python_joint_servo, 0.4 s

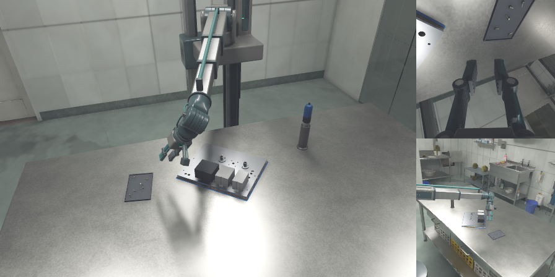R joints 21 82 193 193 -33 -95 -26, 745 -406 123, -37 -44 -82, 17 -90 41, 24. Torso joints 690. Base. Camera 1682 -464 831, -80 19 -57, 25 97 -4
arm.servo_j([0.374, 1.438, 0.193, 0.193, -0.582, -1.650, -0.447])
arm.gripper.move(0.024)
torso.move(0.690)
base.move(0.000, 0.000, 0.000)

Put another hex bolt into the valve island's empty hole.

arm.servo_j([0.446, 1.403, 0.242, 0.241, -0.684, -1.811, -0.756])
